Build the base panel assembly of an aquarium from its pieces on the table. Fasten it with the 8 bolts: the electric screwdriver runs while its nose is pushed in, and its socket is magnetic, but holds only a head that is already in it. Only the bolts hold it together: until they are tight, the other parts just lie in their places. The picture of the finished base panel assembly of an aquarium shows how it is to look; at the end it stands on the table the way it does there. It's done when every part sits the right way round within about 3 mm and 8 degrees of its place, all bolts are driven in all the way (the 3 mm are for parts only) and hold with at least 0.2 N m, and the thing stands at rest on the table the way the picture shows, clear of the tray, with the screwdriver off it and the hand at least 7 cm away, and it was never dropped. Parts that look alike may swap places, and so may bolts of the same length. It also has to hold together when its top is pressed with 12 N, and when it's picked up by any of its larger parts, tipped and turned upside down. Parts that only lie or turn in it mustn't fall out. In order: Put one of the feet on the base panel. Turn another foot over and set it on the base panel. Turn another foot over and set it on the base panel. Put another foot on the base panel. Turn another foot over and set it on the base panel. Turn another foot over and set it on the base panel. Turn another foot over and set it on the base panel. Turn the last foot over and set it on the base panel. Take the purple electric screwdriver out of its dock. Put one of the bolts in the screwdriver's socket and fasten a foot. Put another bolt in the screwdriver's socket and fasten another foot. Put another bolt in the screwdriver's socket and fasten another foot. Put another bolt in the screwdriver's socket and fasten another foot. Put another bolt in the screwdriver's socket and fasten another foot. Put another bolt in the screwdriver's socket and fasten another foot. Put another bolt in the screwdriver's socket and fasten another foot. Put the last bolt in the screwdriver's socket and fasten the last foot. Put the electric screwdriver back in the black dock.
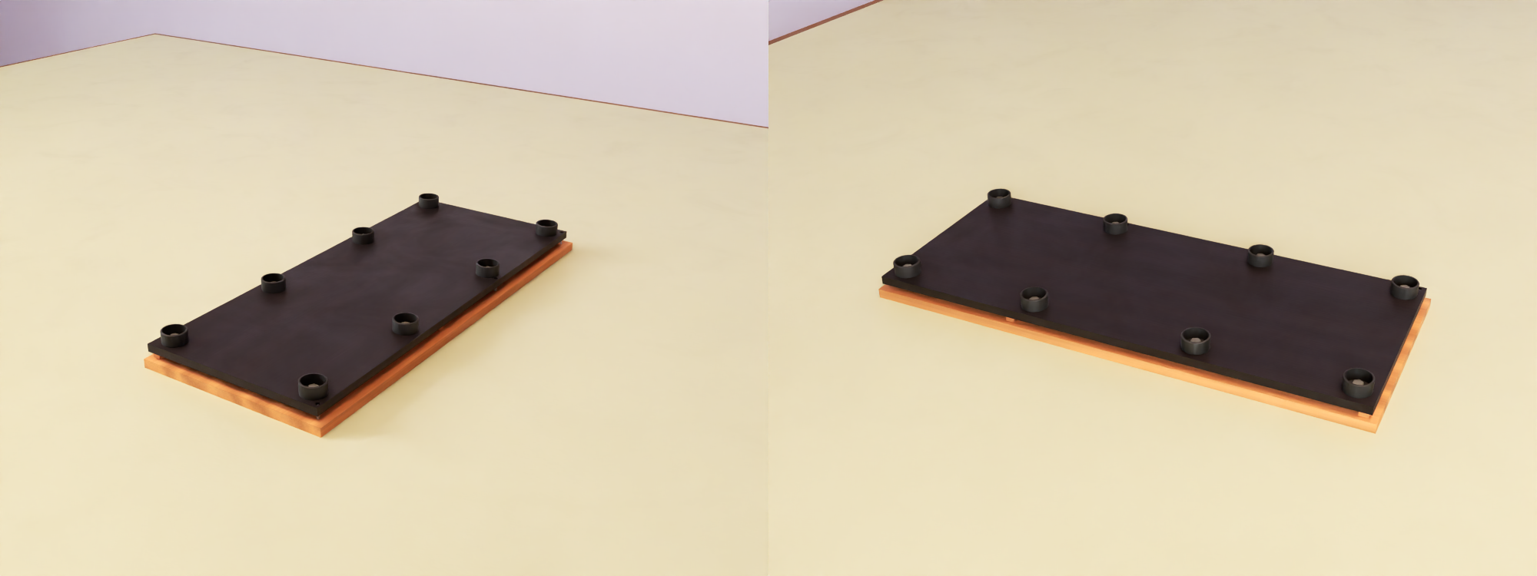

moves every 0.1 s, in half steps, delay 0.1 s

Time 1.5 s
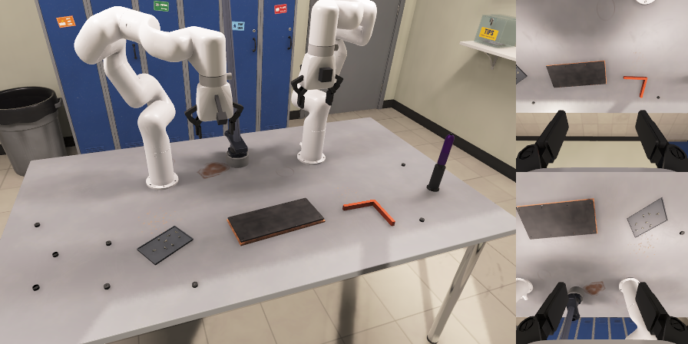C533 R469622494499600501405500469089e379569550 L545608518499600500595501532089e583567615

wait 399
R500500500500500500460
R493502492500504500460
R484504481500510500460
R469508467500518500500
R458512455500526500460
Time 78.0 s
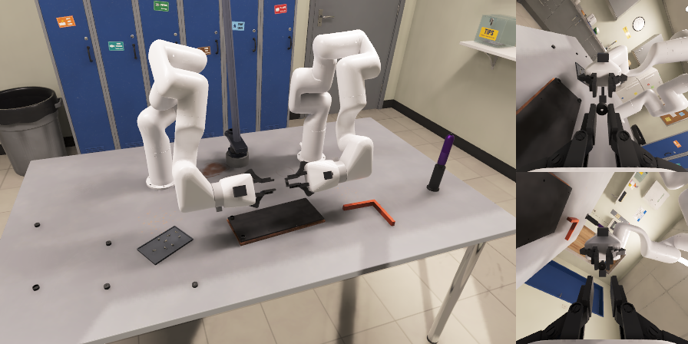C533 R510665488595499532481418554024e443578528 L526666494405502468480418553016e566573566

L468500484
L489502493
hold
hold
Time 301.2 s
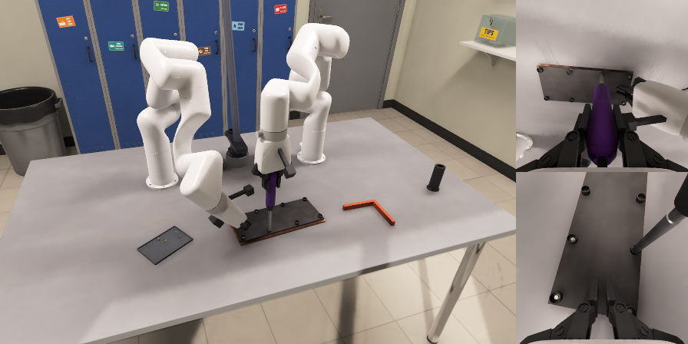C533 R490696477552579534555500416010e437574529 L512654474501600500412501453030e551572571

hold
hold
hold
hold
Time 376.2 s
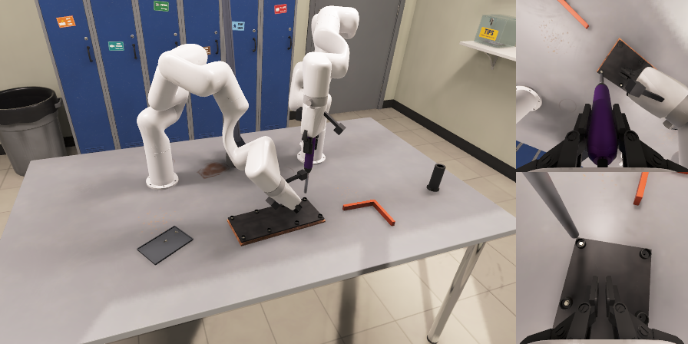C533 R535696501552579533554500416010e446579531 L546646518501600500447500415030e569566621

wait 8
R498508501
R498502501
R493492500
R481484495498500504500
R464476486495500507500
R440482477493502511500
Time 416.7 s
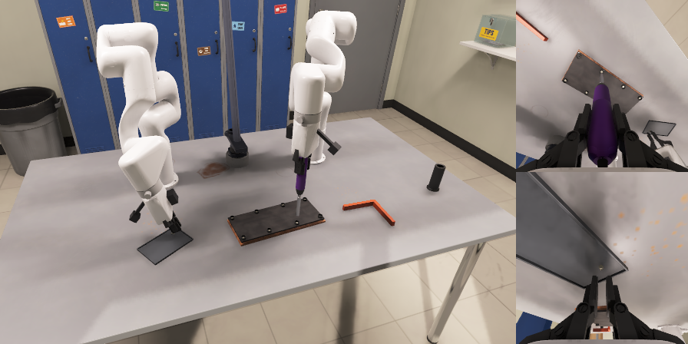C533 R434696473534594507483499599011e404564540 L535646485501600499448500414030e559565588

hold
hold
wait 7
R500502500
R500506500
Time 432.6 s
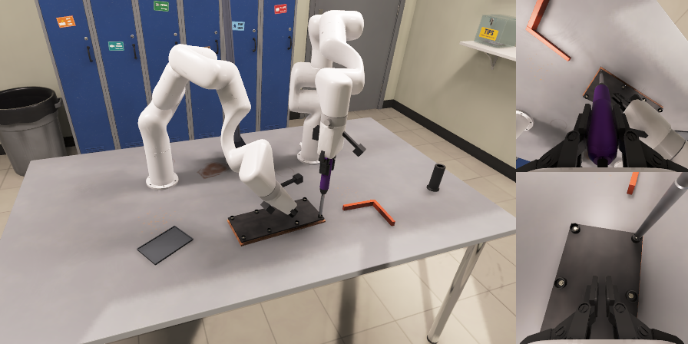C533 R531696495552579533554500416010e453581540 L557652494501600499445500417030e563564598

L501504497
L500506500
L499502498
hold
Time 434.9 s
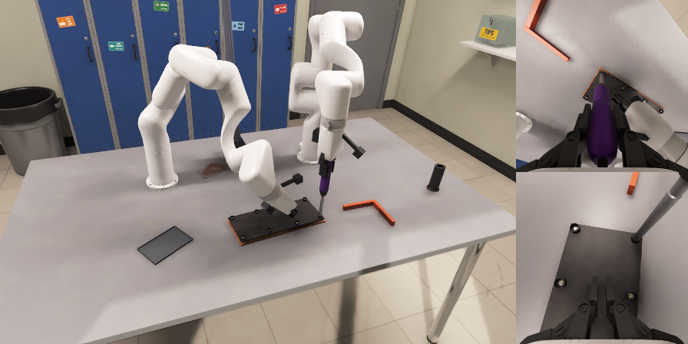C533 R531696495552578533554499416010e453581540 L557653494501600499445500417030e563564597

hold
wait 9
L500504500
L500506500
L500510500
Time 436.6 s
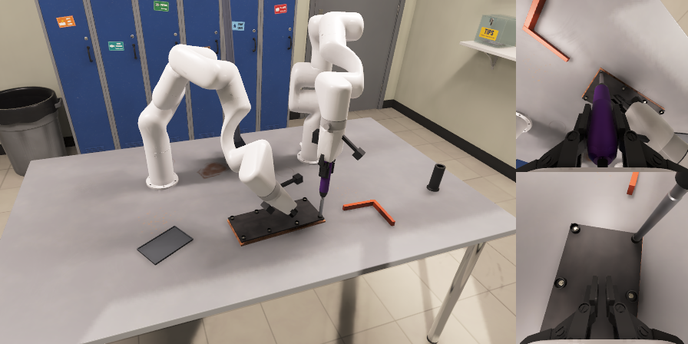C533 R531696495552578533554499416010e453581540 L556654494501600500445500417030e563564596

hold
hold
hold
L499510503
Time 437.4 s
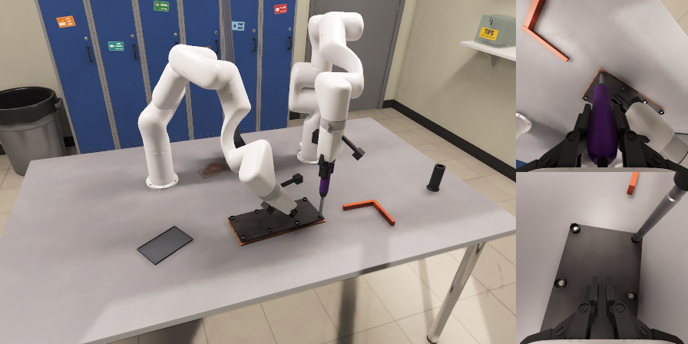C533 R531696495552578533554499416010e453581540 L556654494501600499445500417030e563564596

hold
hold
L501510502
hold
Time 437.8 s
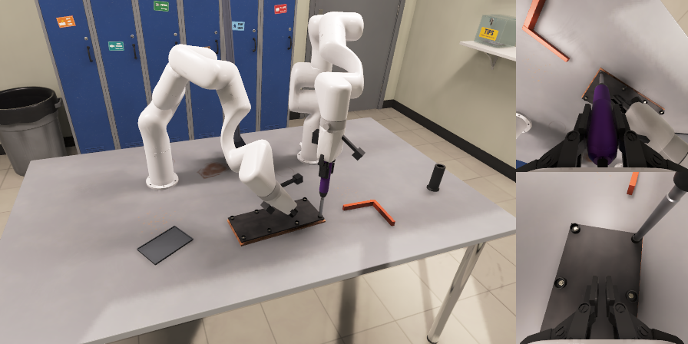C533 R531696495552578533554499416010e453581540 L556654494501600499445500417030e563564596

hold
hold
hold
hold
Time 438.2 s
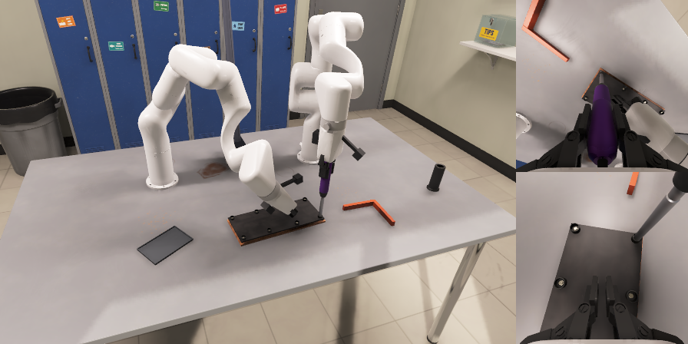C533 R531696495552578533554499416010e453581540 L556655494501600499445500417030e563564596

hold
hold
hold
hold
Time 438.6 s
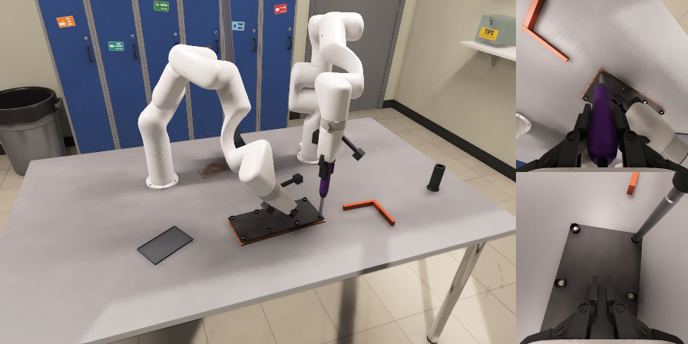C533 R531696495552578533554499416010e453581540 L556655494501600499445500417030e563564596

hold
hold
L498508501
hold
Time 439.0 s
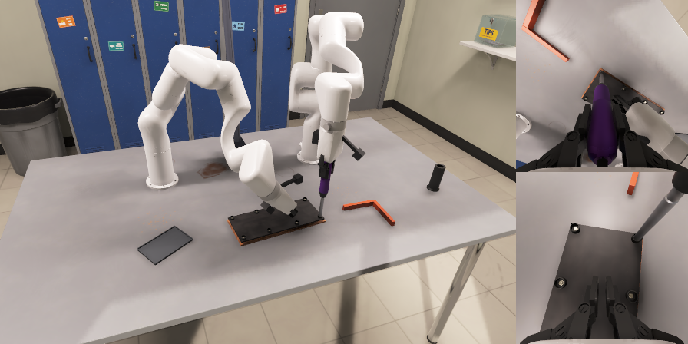C533 R531696495552578533554499416010e453581540 L556655494501600499445500417030e563564596

hold
L500508500
hold
hold
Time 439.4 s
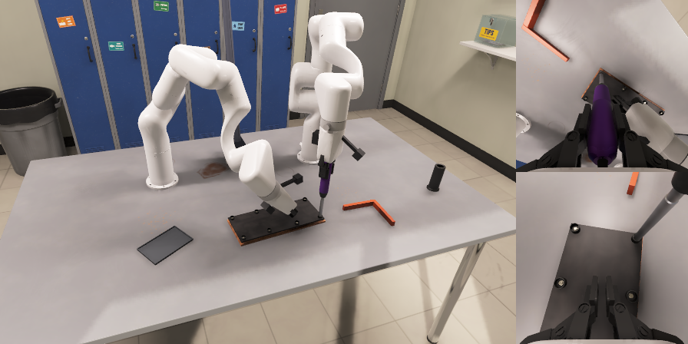C533 R531696495552578533554499416010e453581540 L556655494501600500445500416030e563564596

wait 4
L499506503
L499500503
L499494503
L500494500
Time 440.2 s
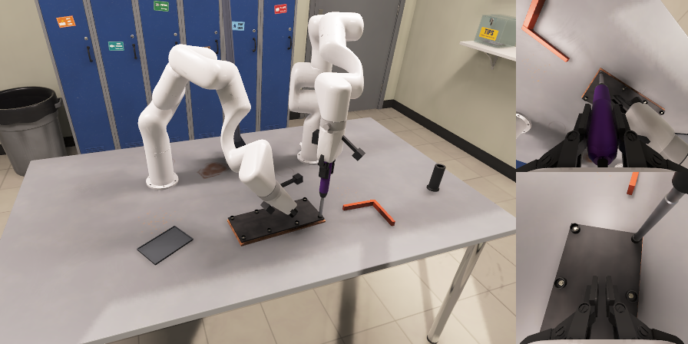C533 R531696494552578533554499416010e453581540 L556654494501600499445500417030e563564596

L500494500
L499492498
L500486500
L499476498
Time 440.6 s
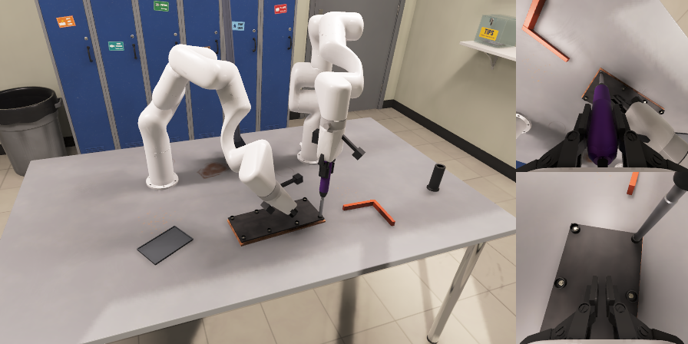C533 R531696494552578533554499416010e453581540 L556654494501600499445500417030e563564597

L500468500
L501464502
L502464499
L501476497
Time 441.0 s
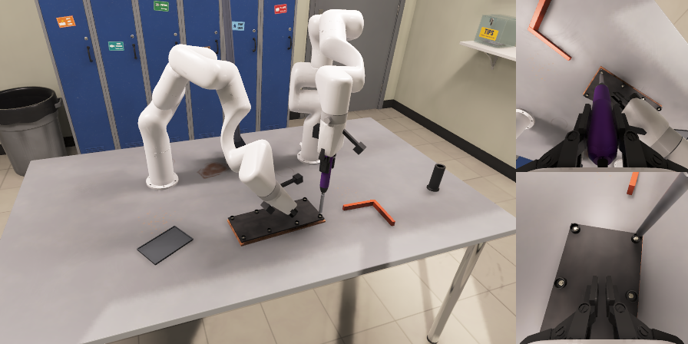C533 R531696494552578533554499416010e453581540 L556649494501600499445500417030e563564598

hold
hold
hold
hold
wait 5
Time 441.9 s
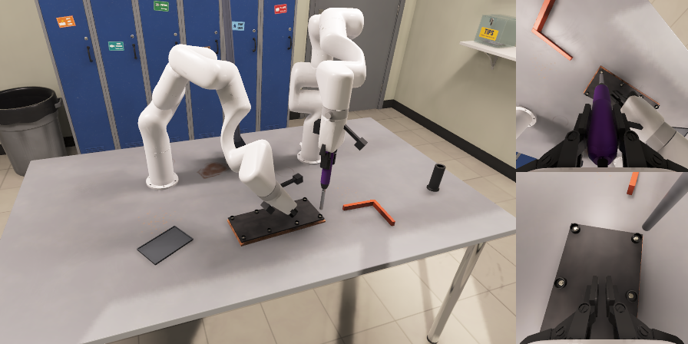C533 R531696494552578533554499416010e453581540 L557646494501600499445500417030e563564598

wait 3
R498502501 L505494504500498500500
R497494502498498501540 L511488507500494500500
R487482498497496502500 L534480515500488500500
R474470492494494501500 L555478523500480500500e516500528
R453470483488488503500 L580478534500470500500
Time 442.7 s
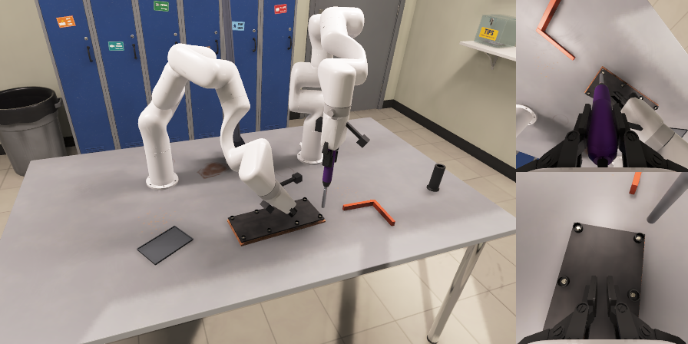C533 R530694495551579533555499417018e451580540 L559644495501600499448500415030e564564600

R433476484481482504500 L592482539501466502500
R421478479478476506500 L601484543501464502500
R409480475475474508500 L607482544500462500500
R404482475476472510500 L605480545500462500500
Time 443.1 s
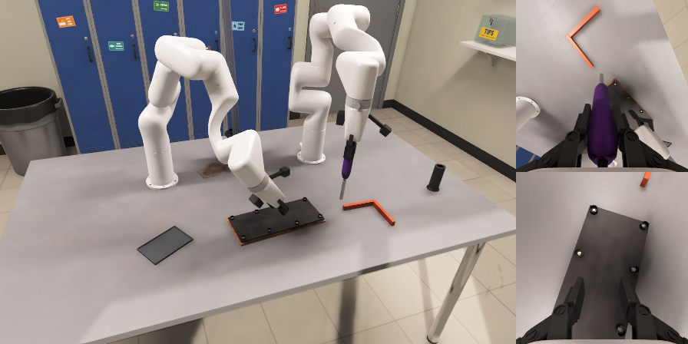C533 R517689491546584529565491424050e442574541 L578641503501600500469500405030e567564608

R405484479477472509500 L601484545502462499500
R403482476478472510500 L605484545502460499500
R403482476478470510500 L604484543500462500500
R406480474479470512500 L606484542500462500500
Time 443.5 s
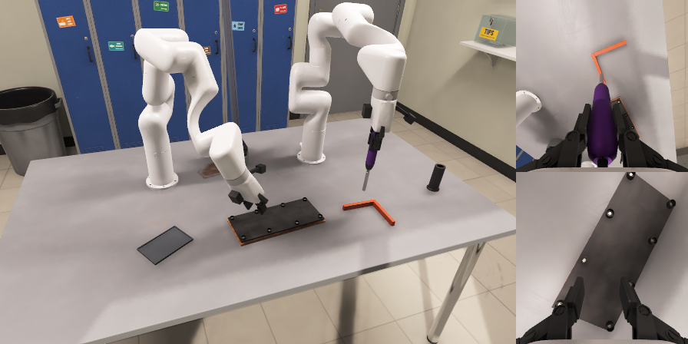C533 R497685487535591522579484441050e428568541 L599637512501600500497500400030e567565613

R407484476480470514500 L600484541499462498500
R403482473480470514500 L604484543501462497500
R403482476482470513500e407496499 L601484545502462499500
R402482474482470513500 L600484544500462500500
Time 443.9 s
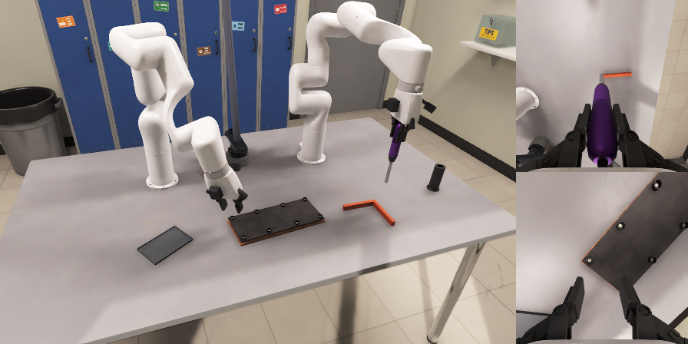C533 R477682482524596515591484462050e410564541 L621634521501600500524500403030e567565613

R403484473483468515500 L601484543500462500500
R406482474486468515500 L601486543500464500500
R406482474487470517500 L600486544502464499500
R414484476488472516500e449510523 L602484544501462497500
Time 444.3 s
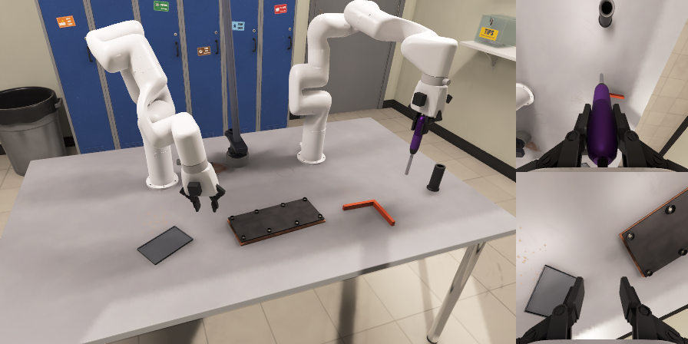C533 R457678477513599507598488485050e393565544 L642631531500600501549500413030e568564607

R423486480490474515500 L601484543499462498500
R439488482493482511500 L604484543499462498500
R462492490494488510500 L599486542500464500500
R479496496497494506500 L584492532502470499500
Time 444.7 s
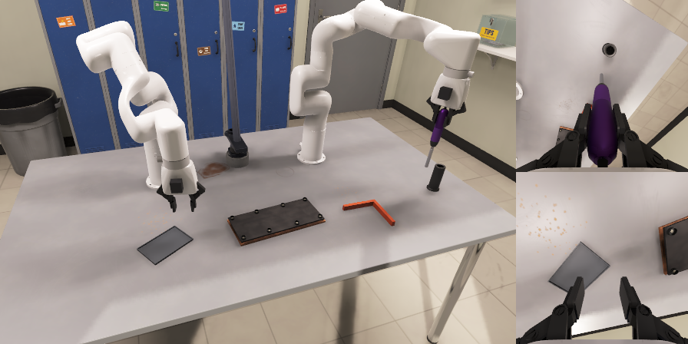C533 R442675473503600501600497503050e384567548 L663628540501600501571500430030e573565597

R492498498 L566500526501476497500
L542506517501484497500
L521508513
L505504501500498500500
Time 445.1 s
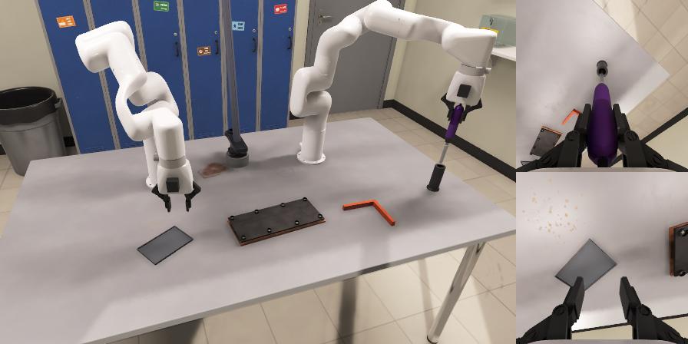C533 R439675472501600500600499506050e383568549 L677628546501600501583500444030e580567588

hold
hold
L500498500
hold
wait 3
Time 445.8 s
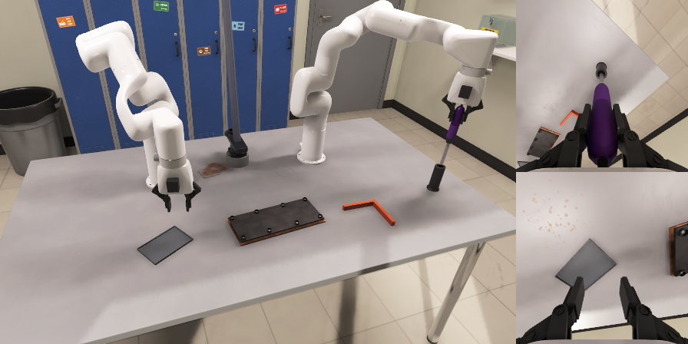C533 R439675472501600500600499506050e383567549 L678629546501600501583500445030e580567587

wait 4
L498502501
L498510501
L499520498
L501530497
L501542497
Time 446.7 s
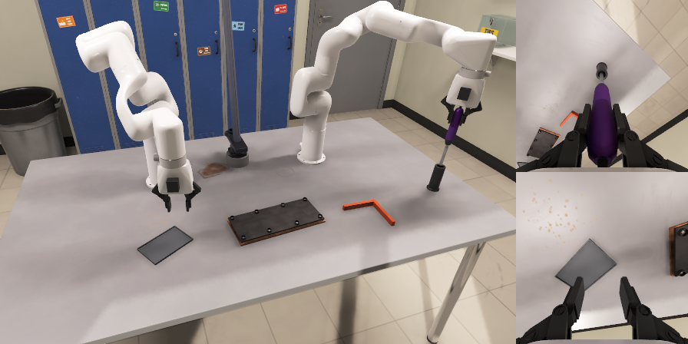C533 R439675472501600500600499506050e383567549 L678632546501600501583500445030e580567587

L500554500
L500560500
L501562502
L500566500
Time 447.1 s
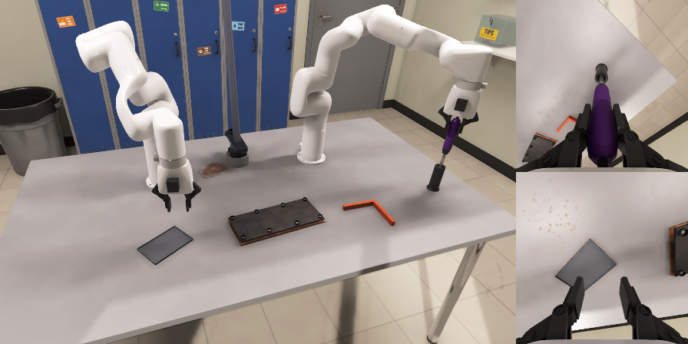C533 R439675472501600500600499506050e383567549 L678642546501600501583500445030e580568586

L500558500
L500542500
L502526503e498502489
L498516501
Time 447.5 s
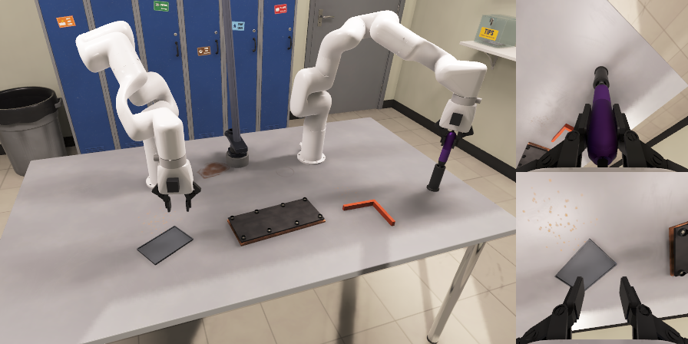C533 R439675472501600500600499506050e383567549 L678654546501600501583500445030e581569584

L498510501
hold
hold
hold
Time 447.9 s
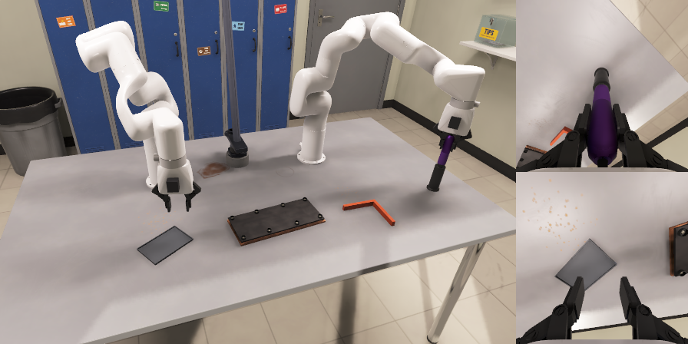C533 R439675472501600500600499506050e383567549 L678657546501600502583500445030e581569582

hold
L500498500499500498520
L500500500
hold
hold
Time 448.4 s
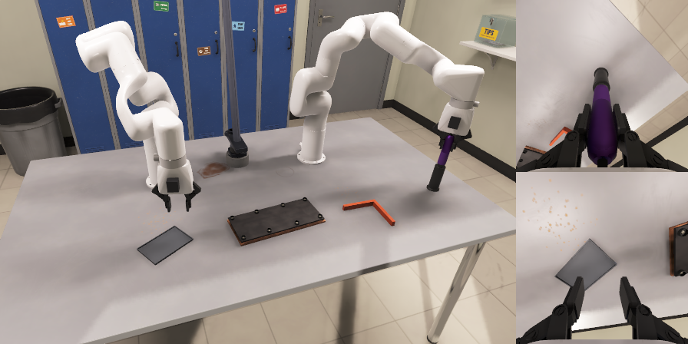C533 R439675472501600500600499506050e383567549 L678657546502600501583499445034e581569583

L500502500
hold
hold
L500494500
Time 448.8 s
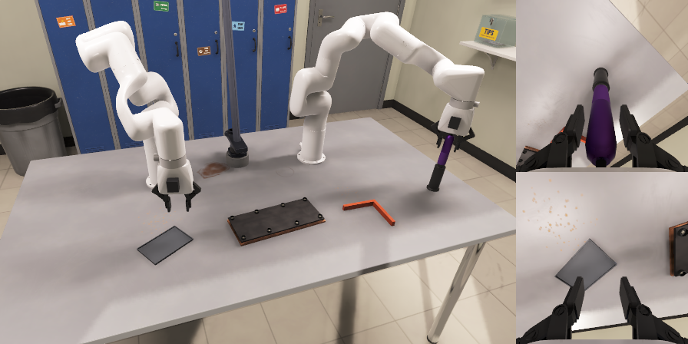C533 R439675472501600500600499506050e383567549 L678657546501600501583499445050e581569583

L500484500
L500468500
L500454500
L500442500
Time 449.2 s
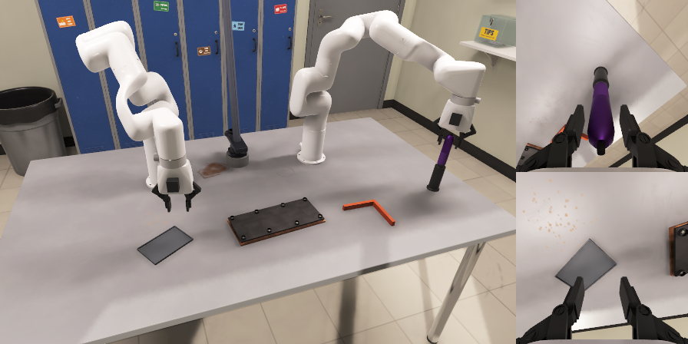C533 R439675472501600500600499506050e383567549 L678653546502600501583499445050e581568584

L500430500
L500430500
L499434498501500502500
L497450499
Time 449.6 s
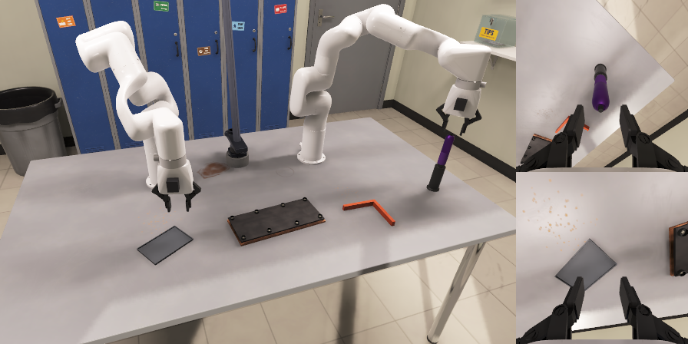C533 R439675472501600500600499506050e383567549 L678639546502600501583499445050e579567587

L500464500
L500480500
hold
hold
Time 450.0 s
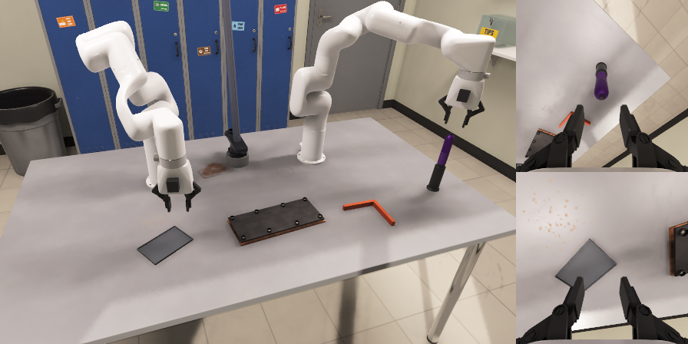C533 R439675472501600500600499506050e383567549 L678632546501600501583500445050e579567587

hold
hold
hold
hold
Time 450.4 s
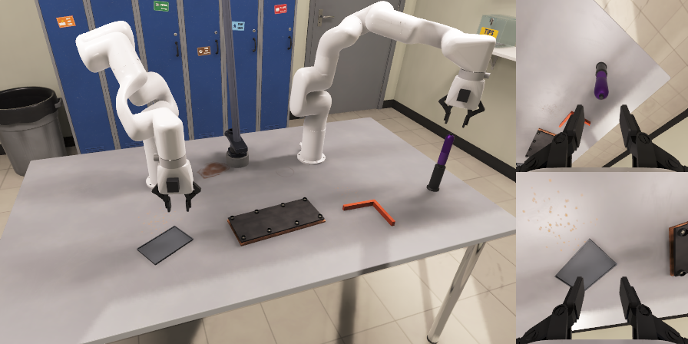C533 R439675472501600500600499506050e383567549 L678632546501600501583500445050e579567587

hold
hold
hold
hold
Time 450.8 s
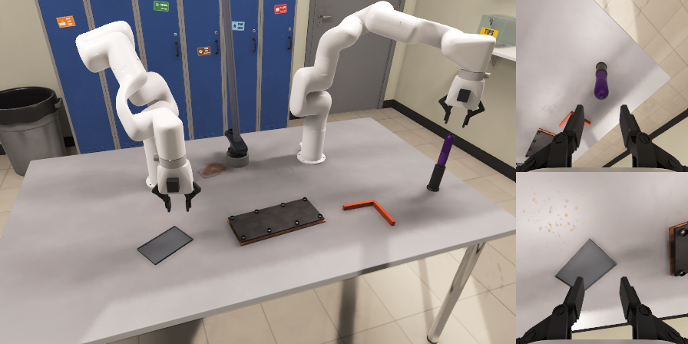C533 R439675472501600500600499506050e383567549 L678632546501600501583500445050e579567587

done
